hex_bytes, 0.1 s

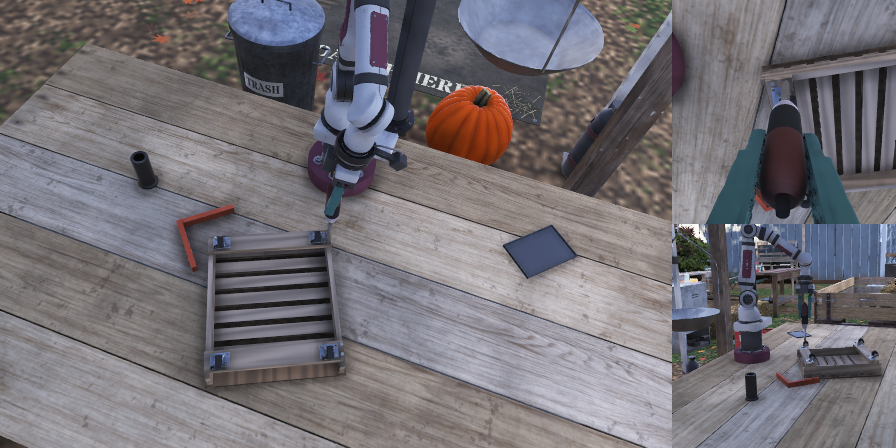R 46 776 573, -18 98 3, -15 0 -99, 30. Camera 986, 6 83 56, 100 -7 0

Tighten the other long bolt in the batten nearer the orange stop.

7FC803818800800800FFF
